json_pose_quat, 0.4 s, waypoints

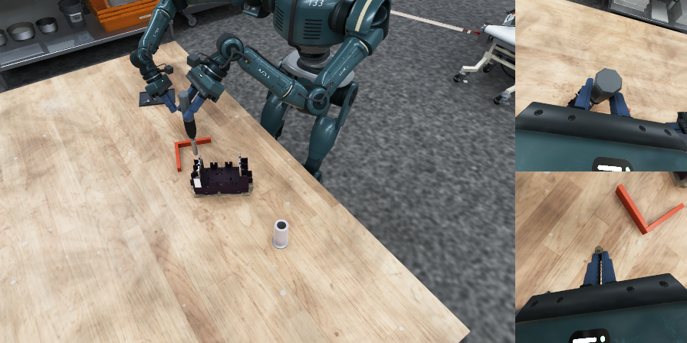R 456 -315 826, -2 54 -84, 86 43 26, 5. L 625 -35 1054, 67 -26 -69, -36 -93 0, 29. Base. Camera 1113 580 1654, -53 -40 -75, -60 80 0
{"right": {"position": [0.456, -0.315, 0.826], "rotation": [0.147, -0.476, -0.834, -0.238], "gripper": 0.005}, "left": {"position": [0.625, -0.035, 1.054], "rotation": [0.071, 0.904, -0.170, 0.385], "gripper": 0.029}, "base": [0.000, 0.000, 0.000]}

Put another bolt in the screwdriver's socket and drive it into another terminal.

{"right": {"position": [0.504, -0.228, 0.847], "rotation": [0.269, -0.531, -0.722, -0.352], "gripper": 0.000}, "left": {"position": [0.598, -0.075, 1.078], "rotation": [0.099, 0.890, -0.234, 0.379], "gripper": 0.000}}
